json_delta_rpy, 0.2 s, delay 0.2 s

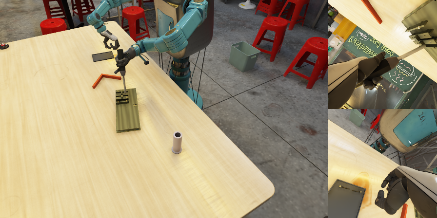R 480 -145 74, 18 7 -98, -83 54 -12, 3, tips 17 34 106, 18 60 108, 6 43 74. L 570 268 211, 58 81 8, -81 56 19, 0, tips 67 -95 78, 21 -32 72, 5 -29 60. Base. Camera 839 1181 833, -36 -61 -71, -87 50 1

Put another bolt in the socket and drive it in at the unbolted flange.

{"right": {"position": {"x": 1.0, "y": -5.6, "z": -9.6}, "rotation": {"roll": -0.5, "pitch": 5.1, "yaw": 5.9}}}
